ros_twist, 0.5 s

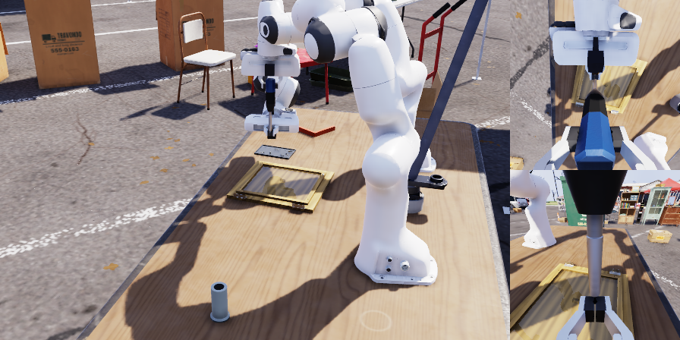R 503 -113 167, -16 98 -14, 99 16 0, 2. L 501 -101 350, 0 -1 -100, -98 -18 0, 33. Camera 34 1705 901, 25 -87 -43, -96 -28 0

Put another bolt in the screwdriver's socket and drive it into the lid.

right_twist: {linear: {x: 0.000, y: 0.000, z: 0.000}, angular: {x: 0.00, y: 0.00, z: 0.00}}
right_gripper: {position: 0.000}
left_twist: {linear: {x: -0.001, y: -0.001, z: -0.011}, angular: {x: 0.00, y: 0.00, z: 0.00}}
left_gripper: {position: 0.000}
